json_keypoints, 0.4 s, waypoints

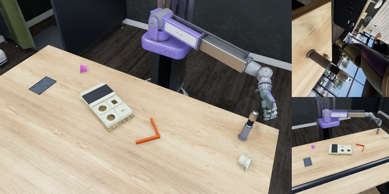R 479 758 137, 88 -36 -31, 33 93 -15, 0, tips 65 96 79, 23 88 109, 4 93 116, -13 87 111, -33 76 96. Base. Camera 1425 619 1021, -62 -33 -71, -48 88 1
{"arm": {"points": [373.7, 800.5, 174.8, 476.1, 748.4, 138.9, 482.7, 767.1, 136.0], "thumb": [64.7, 95.9, 79.4], "index": [23.5, 88.5, 109.4], "middle": [4.5, 92.6, 115.9], "ring": [-13.5, 86.8, 110.9], "little": [-32.7, 76.3, 96.1]}, "base": [0.0, 0.0, 0.000]}

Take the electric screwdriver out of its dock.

{"arm": {"points": [378.4, 796.4, 174.5, 480.8, 744.3, 138.5, 487.3, 763.0, 135.5], "thumb": [64.3, 95.8, 79.9], "index": [23.6, 88.8, 109.7], "middle": [4.9, 92.1, 116.5], "ring": [-13.3, 86.5, 110.9], "little": [-32.8, 76.1, 96.2]}, "base": [0.0, -0.2, 0.000]}
